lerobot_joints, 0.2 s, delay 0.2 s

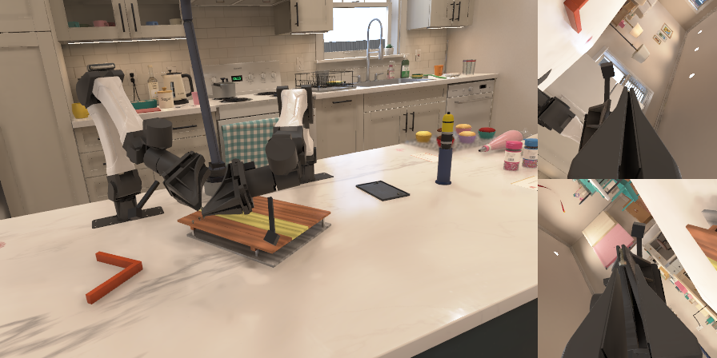R joints 21 -14 150 -30 85 -62, 443 -177 140, 86 43 -27, -43 33 -84, 14. L joints 33 52 60 18 16 -98, 481 -160 133, -36 -92 -18, 42 -33 85, 2. Camera 1169 -317 412, -88 38 -30, 41 91 -7
{"right_j1.pos": 21.2, "right_j2.pos": -14.0, "right_j3.pos": 150.0, "right_j4.pos": -30.4, "right_j5.pos": 84.9, "right_j6.pos": -62.2, "right_grip.pos": 19, "left_j1.pos": 33.4, "left_j2.pos": 51.7, "left_j3.pos": 60.3, "left_j4.pos": 18.2, "left_j5.pos": 15.9, "left_j6.pos": -98.2, "left_grip.pos": 3}

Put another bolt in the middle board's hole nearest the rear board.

{"right_j1.pos": 21.6, "right_j2.pos": -12.5, "right_j3.pos": 149.0, "right_j4.pos": -30.9, "right_j5.pos": 84.6, "right_j6.pos": -62.3, "right_grip.pos": 19, "left_j1.pos": 33.4, "left_j2.pos": 51.7, "left_j3.pos": 60.3, "left_j4.pos": 18.2, "left_j5.pos": 15.9, "left_j6.pos": -98.2, "left_grip.pos": 0}
